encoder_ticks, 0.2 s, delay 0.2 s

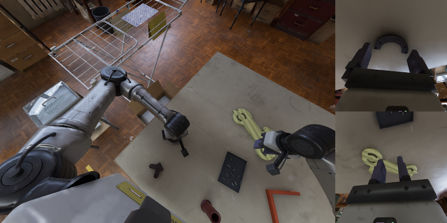R joints 54 57 -54 120 76 -104 55, 439 -290 119, 0 -1 -100, -1 100 -1, 30. L joints 67 27 -94 129 65 -91 -38, 320 53 23, 0 0 -100, -65 76 0, 90. Torso joints 241. Base. Head 30 68. Camera 209 29 605, 32 19 -93, 50 -87 0
2664,2694,1439,3416,2909,862,2677,30,2809,2359,978,3511,2786,1010,1619,90,241,0,0,2048,2390,2822

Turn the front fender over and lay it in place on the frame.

2664,2693,1439,3416,2909,862,2677,30,2799,2359,969,3503,2770,1019,1614,90,241,0,0,2048,2390,2822
